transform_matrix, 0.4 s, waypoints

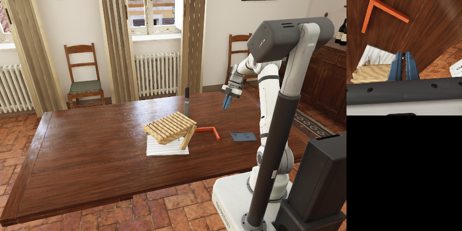R 589 -59 218, -19 38 -91, -90 -44 0, 6. Base. Camera -505 575 874, 83 -23 -50, -27 -96 0
matrix: 0.403 -0.896 -0.187 0.589 -0.812 -0.445 0.379 -0.059 -0.423 -0.001 -0.906 0.218; gripper: 0.006
base: 0.000 0.000 0.000

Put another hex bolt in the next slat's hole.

matrix: 0.734 -0.660 -0.157 0.615 -0.646 -0.751 0.137 0.020 -0.208 0.001 -0.978 0.228; gripper: 0.000
